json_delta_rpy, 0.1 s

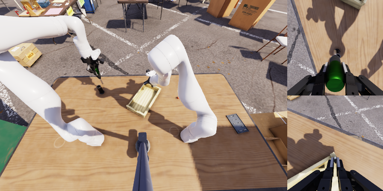R 524 -60 854, 57 29 -77, 46 -89 1, 6. L 493 333 1028, 0 0 -100, -98 18 0, 33. Camera -90 -2 1573, 54 -2 -84, -3 -100 0

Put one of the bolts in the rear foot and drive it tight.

{"right": {"position": {"x": 0.0, "y": 0.0, "z": -0.5}, "grip": 0.00}, "left": {"grip": 0.00}}
